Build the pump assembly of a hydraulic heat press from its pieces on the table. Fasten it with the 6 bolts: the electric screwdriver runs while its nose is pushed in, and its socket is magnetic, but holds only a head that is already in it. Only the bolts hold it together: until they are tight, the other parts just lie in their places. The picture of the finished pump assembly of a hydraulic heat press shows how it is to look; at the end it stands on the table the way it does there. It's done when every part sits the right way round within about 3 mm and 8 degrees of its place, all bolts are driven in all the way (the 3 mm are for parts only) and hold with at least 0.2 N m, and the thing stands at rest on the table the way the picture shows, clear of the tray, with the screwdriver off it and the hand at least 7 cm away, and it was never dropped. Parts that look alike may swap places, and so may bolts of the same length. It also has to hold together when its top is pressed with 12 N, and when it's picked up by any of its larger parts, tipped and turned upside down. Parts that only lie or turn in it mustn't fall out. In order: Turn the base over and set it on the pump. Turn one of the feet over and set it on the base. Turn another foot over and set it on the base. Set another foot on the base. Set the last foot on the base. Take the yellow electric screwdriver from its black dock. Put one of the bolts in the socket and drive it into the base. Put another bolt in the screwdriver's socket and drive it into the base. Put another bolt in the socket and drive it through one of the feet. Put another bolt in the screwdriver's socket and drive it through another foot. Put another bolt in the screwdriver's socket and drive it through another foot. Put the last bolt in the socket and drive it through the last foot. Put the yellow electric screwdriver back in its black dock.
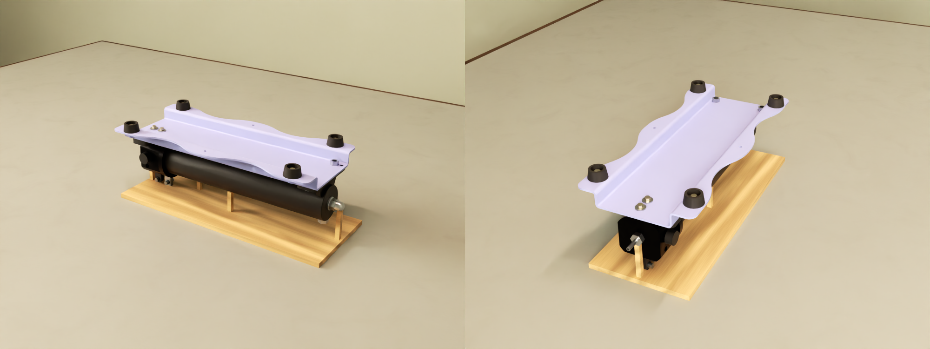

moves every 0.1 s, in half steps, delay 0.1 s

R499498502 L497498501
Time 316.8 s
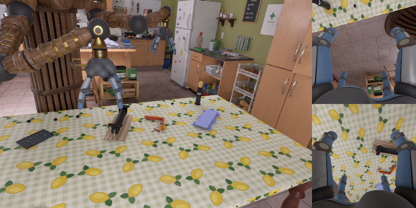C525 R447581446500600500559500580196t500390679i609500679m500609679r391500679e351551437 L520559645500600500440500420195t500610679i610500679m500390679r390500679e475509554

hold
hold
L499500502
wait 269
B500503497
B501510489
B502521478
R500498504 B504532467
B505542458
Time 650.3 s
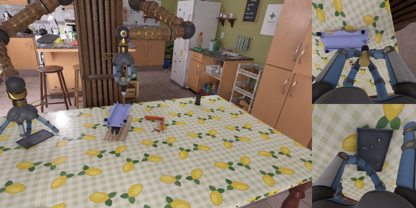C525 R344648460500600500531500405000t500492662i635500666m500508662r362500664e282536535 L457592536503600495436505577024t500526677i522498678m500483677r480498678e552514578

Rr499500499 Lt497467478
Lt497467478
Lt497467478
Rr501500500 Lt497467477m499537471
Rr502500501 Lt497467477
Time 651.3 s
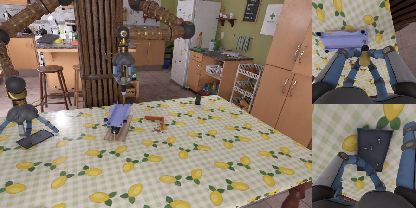C525 R344648460500600500531500405000t500492662i635500666m500508662r365500666e282536535 L457592537503600495436505577024t500526677i522498678m500483677r480498678e553514579

Lt497467477
Lt497467477
Lt497467477
Rr500500499 Lt497467477
Lt497467477
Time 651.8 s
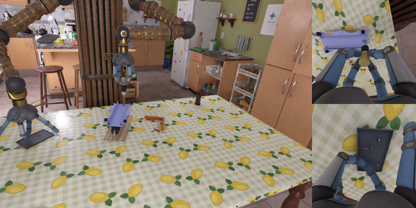C525 R344648460500600500531500405000t500492662i635500666m500508662r365500666e282536535 L457592537503600495436505577024t500526677i522498678m500483677r480498678e553514579

Lt497467477
Rr499500500 Lt497467477
Lt497467477
Lt497467477
Lt497467477
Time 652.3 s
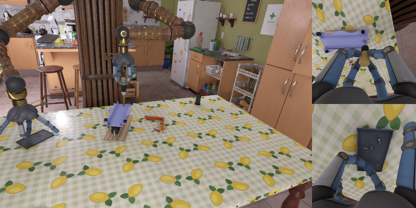C525 R344648460500600500531500405000t500492662i635500666m500508662r364500666e282536535 L457592537503600495436505577024t500526677i522498678m500483677r480498678e553514579

Lt497467477
Lt497467477
Lt497467477
Lt497467477
Lt497467477r538502473
Lt497467477
Lt497467477
Lt497467477m500537471
R501494503 L501504503t497467477
R502484501e497488492 L504506502t497467477
R505468503499500497500 L504506502t497467477
R516454508503498490500 Lt497467477
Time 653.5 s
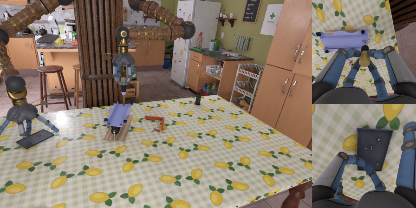C525 R344646460500600500531500405000t500492662i635500666m500508662r364500666e282535534 L458592536503600495436505577024t500526677i522498678m500483677r480498678e553514579

R531452513507498481500 Lt497467477
R549458517510496471500 Lt497467477
R558466522512496466500 Lt497467477
R563466522511496463500e502518514 L503506504t497467477m499537471
R565466523511496463500 Lt497467477i466510475m504537471r535498477
